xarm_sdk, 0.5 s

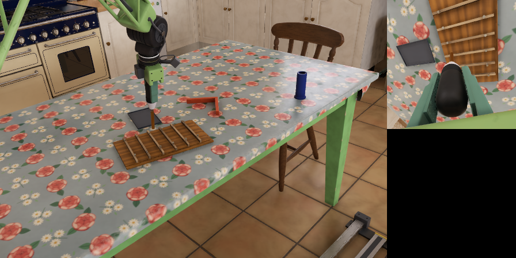R 978 -29 170, 18 15 -97, -73 -64 -23, 36. Base. Camera 28 -458 633, 83 26 -50, 25 -96 -7
arm.set_servo_cartesian([977.6, -29.3, 169.7, -166.6, -0.1, -48.9])
arm.set_gripper_position(294)
base.move(0.0, 0.0, 0.0)

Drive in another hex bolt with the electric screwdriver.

arm.set_servo_cartesian([1018.9, -33.3, 179.9, -179.9, -0.6, -48.9])
arm.set_gripper_position(0)
